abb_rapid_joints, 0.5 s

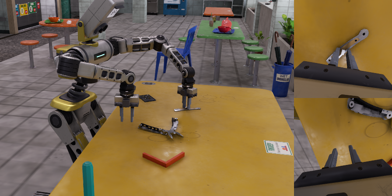R joints 108 50 -118 119 -86 72 -47, 380 -200 103, 0 0 -100, 93 37 0, 36. L joints 97 42 -125 77 -77 62 103, 513 294 21, 0 0 -100, 95 -31 0, 22. Torso joints 350. Base. Camera 1096 -1511 747, -40 85 -34, 90 43 1
T_ROB_R: MoveAbsJ [108.3,50.3,-118.4,118.5,-86.1,72.2,-47.3], vmax, fine, tool0;
T_ROB_R: g_MoveTo 36.1;
T_ROB_L: MoveAbsJ [97.0,41.9,-124.7,77.4,-77.0,62.1,102.7], vmax, fine, tool0;
T_ROB_L: g_MoveTo 22.1;
Set_torso [349.8];
Set_base [0.0,0.0,0.0];

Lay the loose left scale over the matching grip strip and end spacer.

T_ROB_R: MoveAbsJ [108.2,50.0,-119.1,118.4,-86.3,71.6,-47.3], vmax, fine, tool0;
T_ROB_L: MoveAbsJ [95.2,42.0,-123.0,76.7,-78.2,62.6,102.7], vmax, fine, tool0;
T_ROB_L: g_MoveTo 0.1;
Set_torso [352.5];
Set_base [-0.1,0.0,0.0];
